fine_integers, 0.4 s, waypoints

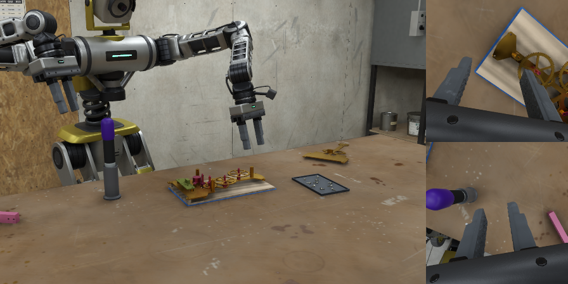R 386 -330 261, 32 10 -94, 34 -94 2, 27. L 560 155 113, 25 2 -97, 11 -99 1, 59. Base. Camera 1396 -805 450, -70 67 -25, 69 72 -1
38617,-33037,26107,-30075,-5255,-5260,2651,56002,15472,11333,-31016,-1757,-4034,5948,0,0,0

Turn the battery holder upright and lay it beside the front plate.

36123,-43544,16329,-30019,-8350,-1971,2651,56011,15478,11322,-31013,-1759,-4031,5948,-2,-8,-3
